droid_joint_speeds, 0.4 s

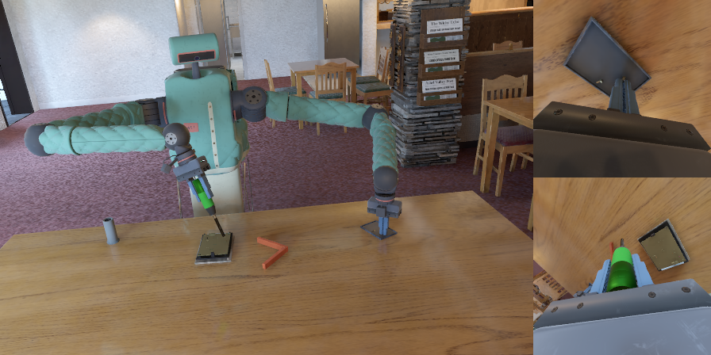R joints 97 32 -91 109 -94 69 -72, 754 53 258, 23 32 -92, -45 -80 -40, 35. L joints 44 79 -54 97 81 -82 -19, 673 666 15, 0 -1 -100, 58 82 0, 2. Torso joints 600. Base. Camera 2022 223 828, -92 2 -38, 6 100 -8

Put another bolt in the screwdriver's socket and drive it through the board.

[0.00, 0.00, 0.00, 0.00, 0.00, 0.00, 0.00, 1.00, 0.06, -0.03, 0.04, 0.02, 0.05, -0.12, 0.14, 0.97, 0.000, 0.000, 0.000, 0.000]
